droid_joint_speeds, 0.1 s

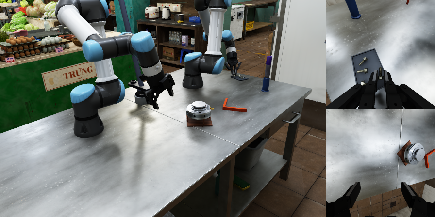R joints -9 -12 119 104 70 -9, 463 -264 231, -1 34 -94, 1 94 34, 85. L joints -106 11 128 102 70 24, 191 748 44, 49 -45 -74, -68 -73 0, 13. Camera 1184 -959 673, -65 62 -43, 70 71 -4

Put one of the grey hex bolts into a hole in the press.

[0.00, 0.00, 0.00, 0.00, 0.00, 0.00, 0.00, 0.07, -0.43, 0.06, -0.38, 0.05, -0.49, 1.00]
